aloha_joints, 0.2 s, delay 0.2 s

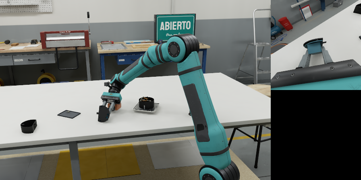R joints -32 18 104 48 93 47, 505 475 49, -74 42 -53, 49 87 0, 36. Camera -814 509 607, 94 -15 -32, -16 -99 -2
[-0.559, 0.320, 1.823, 0.846, 1.622, 0.827, 0.33]

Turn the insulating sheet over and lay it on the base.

[-0.558, 0.302, 1.801, 0.849, 1.648, 0.852, 0.24]
